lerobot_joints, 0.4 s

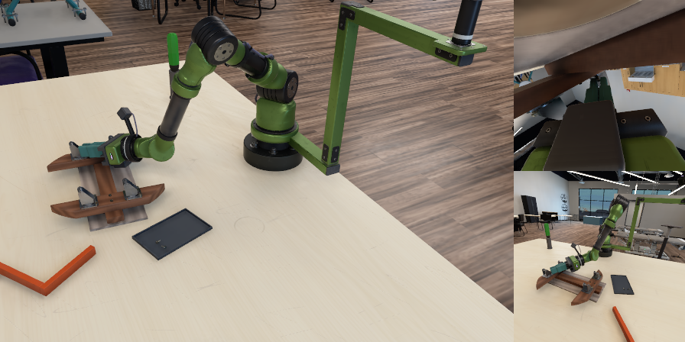R joints -31 51 -31 123 -144 62 -4, 480 -131 67, 71 -67 -22, 70 71 9, 6. Camera 602 977 674, -42 -74 -54, -88 47 3
{"j1.pos": -30.9, "j2.pos": 51.5, "j3.pos": -30.7, "j4.pos": 123.4, "j5.pos": -143.7, "j6.pos": 62.5, "j7.pos": -4.5, "grip.pos": 6}

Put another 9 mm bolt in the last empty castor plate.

{"j1.pos": -30.9, "j2.pos": 51.6, "j3.pos": -30.7, "j4.pos": 123.7, "j5.pos": -143.9, "j6.pos": 62.8, "j7.pos": -4.2, "grip.pos": 0}
